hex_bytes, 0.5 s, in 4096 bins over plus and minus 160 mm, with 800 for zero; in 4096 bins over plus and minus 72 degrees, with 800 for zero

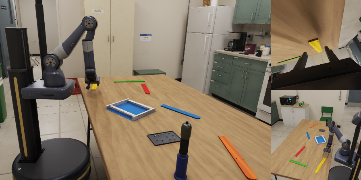R -325 471 1596, -8 61 79, -100 0 -9, 62. Base. Camera 522, 1 30 95, 100 -4 0

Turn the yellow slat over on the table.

84E7FA8378017FC80478A800800800
